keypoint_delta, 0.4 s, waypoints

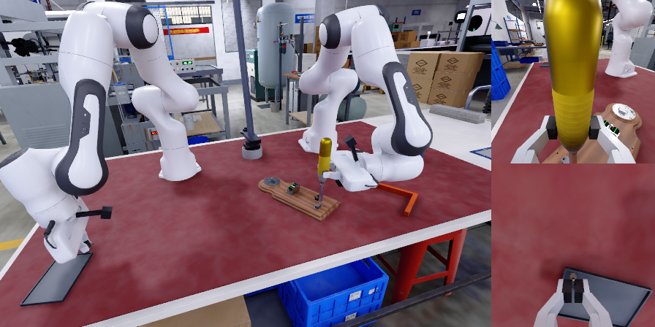R -467 474 509, 20 98 6, 36 -2 -93, 3. L 223 370 678, -100 -1 -1, -1 0 100, 33. Camera 519, -2 44 90, 100 6 0

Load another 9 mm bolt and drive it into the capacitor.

R558503521567473525569472516 L483477498501500465501500532
